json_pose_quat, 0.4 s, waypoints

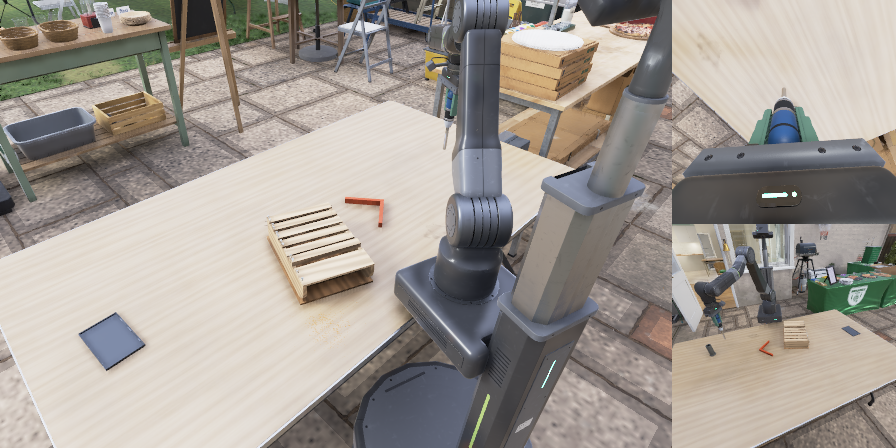R 555 -323 1055, 0 0 -100, 97 -23 0, 32. Base. Camera -498 633 1645, 71 -36 -61, -46 -89 0
{"arm": {"position": [0.555, -0.323, 1.055], "rotation": [0.000, -0.784, -0.620, -0.001], "gripper": 0.032}, "base": [0.000, 0.000, 0.000]}

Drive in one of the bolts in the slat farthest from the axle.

{"arm": {"position": [0.553, -0.157, 1.072], "rotation": [0.002, -0.767, -0.641, 0.000], "gripper": 0.000}}
